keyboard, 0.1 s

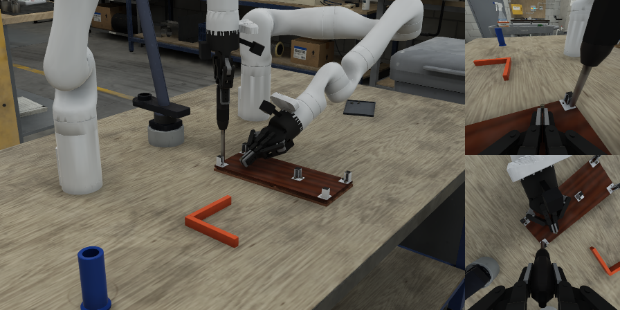R -19 372 1286, 1 100 0, 23 0 -97, 28. L 47 530 1266, -72 47 -51, -59 -1 81, 2. Camera 571, 0 38 92, 100 -1 0

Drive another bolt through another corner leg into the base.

R> x28 L> f2 x2
